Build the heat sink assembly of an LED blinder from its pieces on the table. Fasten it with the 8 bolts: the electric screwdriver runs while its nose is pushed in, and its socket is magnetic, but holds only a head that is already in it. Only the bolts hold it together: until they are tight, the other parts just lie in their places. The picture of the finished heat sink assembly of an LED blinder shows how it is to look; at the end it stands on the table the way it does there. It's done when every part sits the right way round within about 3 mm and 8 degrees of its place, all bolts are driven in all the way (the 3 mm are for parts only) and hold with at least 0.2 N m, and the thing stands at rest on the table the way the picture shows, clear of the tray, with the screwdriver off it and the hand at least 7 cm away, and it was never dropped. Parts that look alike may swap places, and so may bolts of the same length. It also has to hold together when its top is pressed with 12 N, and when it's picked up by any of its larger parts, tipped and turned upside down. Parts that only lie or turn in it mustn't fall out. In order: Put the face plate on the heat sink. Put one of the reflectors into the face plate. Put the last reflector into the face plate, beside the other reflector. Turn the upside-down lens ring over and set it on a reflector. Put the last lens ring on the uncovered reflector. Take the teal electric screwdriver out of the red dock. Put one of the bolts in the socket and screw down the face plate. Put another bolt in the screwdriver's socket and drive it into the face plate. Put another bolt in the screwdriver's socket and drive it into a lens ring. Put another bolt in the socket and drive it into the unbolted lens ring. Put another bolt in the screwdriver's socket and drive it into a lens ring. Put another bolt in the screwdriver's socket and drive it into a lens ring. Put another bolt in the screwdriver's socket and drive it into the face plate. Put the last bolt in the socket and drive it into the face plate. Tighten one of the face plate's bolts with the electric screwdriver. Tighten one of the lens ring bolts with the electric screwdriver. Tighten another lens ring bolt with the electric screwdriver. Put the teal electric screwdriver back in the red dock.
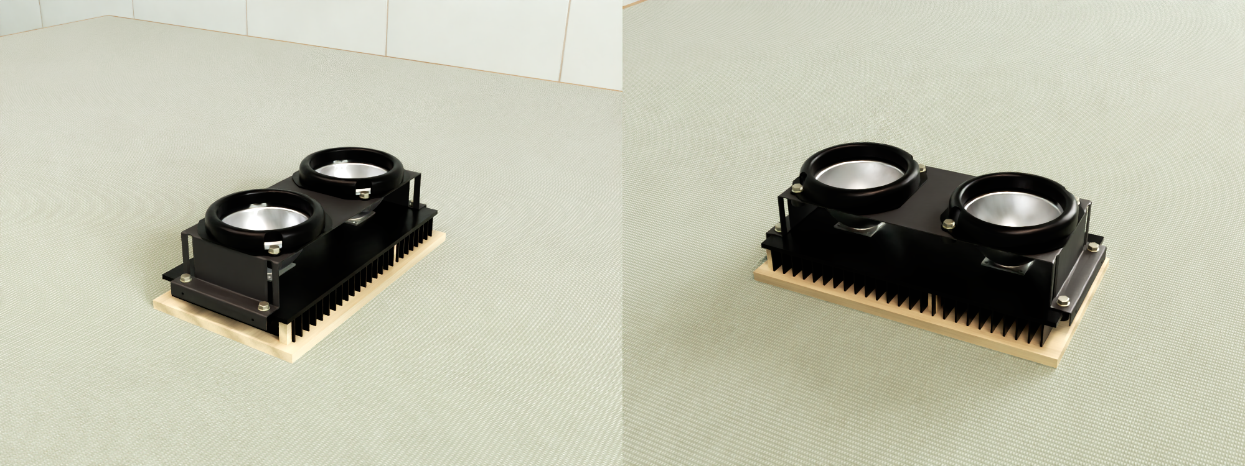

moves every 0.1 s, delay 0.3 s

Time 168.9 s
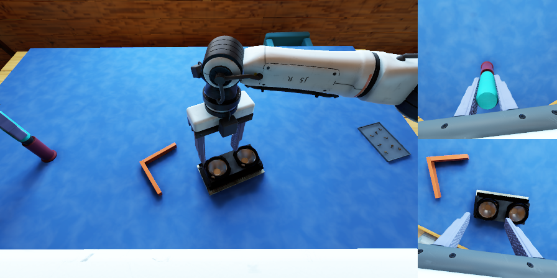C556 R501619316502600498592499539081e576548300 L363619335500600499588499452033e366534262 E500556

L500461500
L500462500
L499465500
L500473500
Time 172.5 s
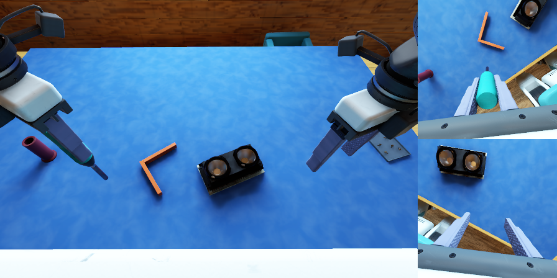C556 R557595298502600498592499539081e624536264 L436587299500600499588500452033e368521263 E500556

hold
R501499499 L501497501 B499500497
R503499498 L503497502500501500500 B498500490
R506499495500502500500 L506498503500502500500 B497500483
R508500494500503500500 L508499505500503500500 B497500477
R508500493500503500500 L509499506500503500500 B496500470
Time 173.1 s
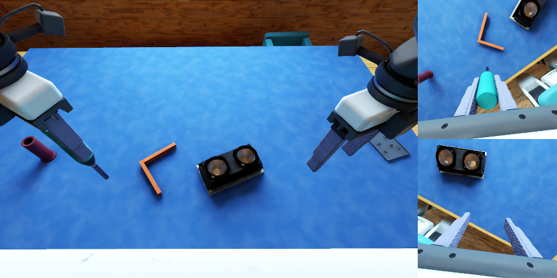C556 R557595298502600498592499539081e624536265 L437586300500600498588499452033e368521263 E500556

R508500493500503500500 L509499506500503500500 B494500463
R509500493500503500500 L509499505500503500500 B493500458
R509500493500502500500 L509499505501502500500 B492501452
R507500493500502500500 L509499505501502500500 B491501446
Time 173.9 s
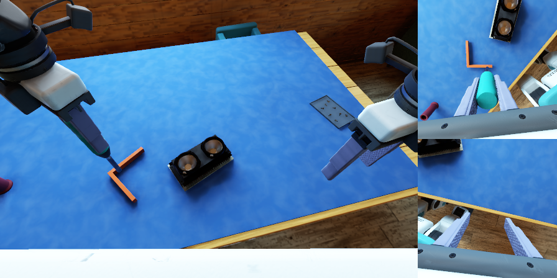C556 R564595293502600498595498531081e627536259 L444587304500600499583499445033e372519269 E500556

R505499495500502500500 L506498503501502500500 B488501425
R505500495500502500500 L507498502500502500500 B488501422
R504500496 L505499503 B487501420
R503500497499501499500 L503499502500501500500 B486501419
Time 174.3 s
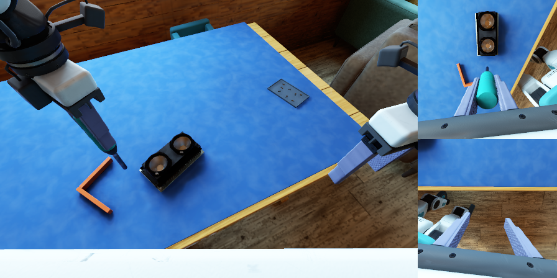C556 R567595290502600498596499528081e629536255 L447587306500600499581500442033e375518272 E500556

R503499497 L503499501 B486501418
R502500498500501500500 L503499500 B487501417
R501500499 L502499501 B487501416
B487501417
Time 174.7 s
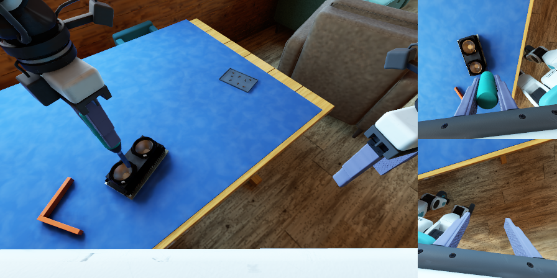C556 R568595289502600498597498526081e630535253 L449586307499600498580500440033e376518274 E500556

L499499499 B487501419
R499500500 B487501421
R498500501 L498499499 B487501422
R498500502500499500500 L497499499 B488501425
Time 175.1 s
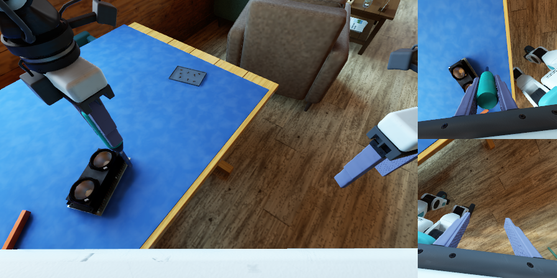C556 R569595289502600498597499525081e630535252 L449586307499600498580500440033e377518274 E500556

R498500503 L496499498500499500500 B488501429
R496500504500498500500 L495499497500498500500 B489500433
R495500504 L495499497 B490500437
R495500504500498500500 L494499497500498500500e495498493 B491501441
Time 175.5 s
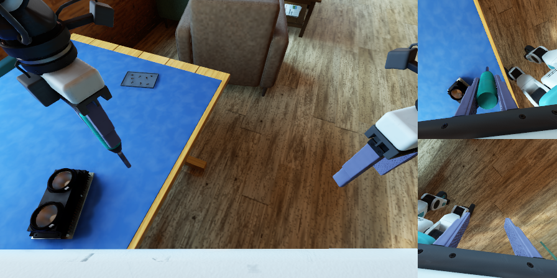C556 R568595289502600498597499526081e631536249 L448586307499600498580500441033e378518276 E500556

R494500505 L493499496 B491501446
R494499505500498499500 L493499496500498499500 B492500452
R494500506500497499500 L493499495500498500500 B493500458
R493501506500497500500 L492499495500497500500 B494500464
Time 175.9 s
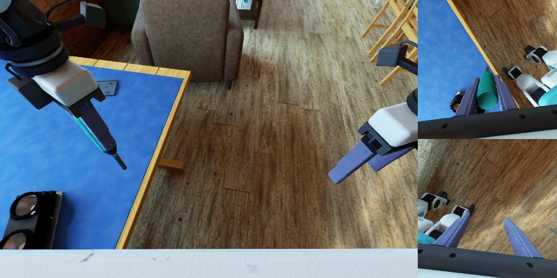C556 R565594291502600498596499529081e629536252 L446586305499600498582500443033e376518274 E500556

R492500506500497500500e496497510 L491499495500497500500 B495500470
R492499506500498500500 L490499494500497500500 B496500477
R491500507500498500500 L490499494500497500500 B497500484
R491500507500497500500 L490500494500497500500 B499500491
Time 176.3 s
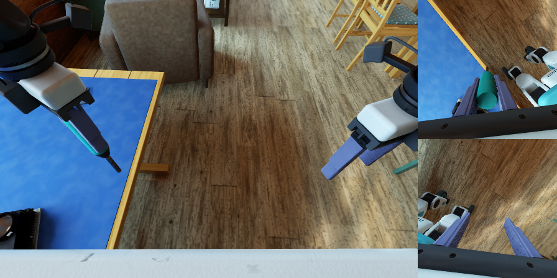C556 R563595294503600498594498533081e627536257 L442586303500600498584499446033e373519270 E500556

R491500507500496500500 L491499494500497500500 B501500497
R492500506500497500500 L492499495500497500500 B507500500
R494500504 L494499496 B516500500
R497500504500499500500 B526500499
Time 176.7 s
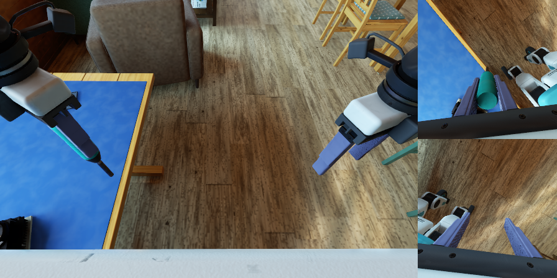C556 R559595297503600498593498536081e626536261 L438586301500600499586499450033e370520266 E500556

R499501503 B536500499
L500500501 B545500500
R500502501 L499501500 B552500500
B557500500
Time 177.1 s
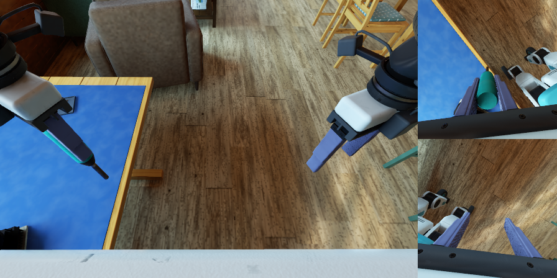C556 R557595298503600499592498539081e624536263 L436586300500600499587499451033e368521262 E500556

R500501501 B562500499
B565500499
R500499500 L501498501 B567500500
R500500500 L500499501 B567500500
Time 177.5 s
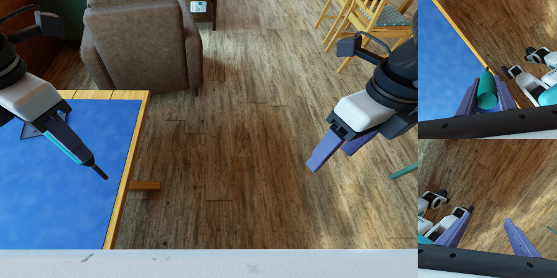C556 R557595298503600498592498539081e624536262 L436587299500600499587499451033e368521260 E500556

L500500500 B565500499
B562500499
B558500500
B552500500
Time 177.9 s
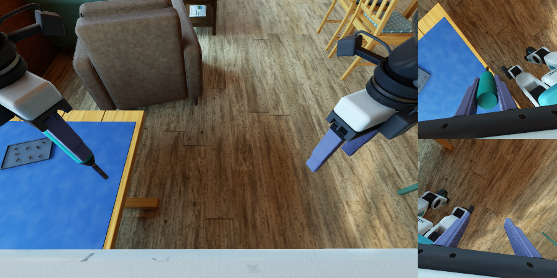C556 R557595298503600498592498539081e624536261 L436587299500600498587499451033e368521260 E500556

B545500500
B537500500
B528500500
B518500500
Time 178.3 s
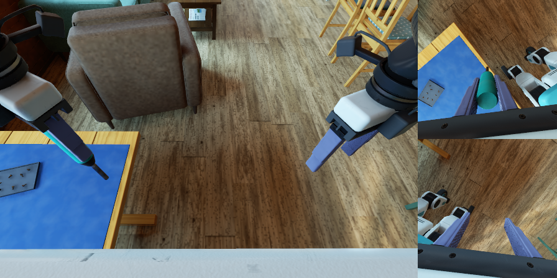C556 R557595298503600498592498539081e624536262 L436587299500600498587499451033e368521261 E500556

B508500500
B502500502
R498498500500499500500 L498496497501499500500 B500500508
R495498503500498500500 L495497496500498500500 B502500515
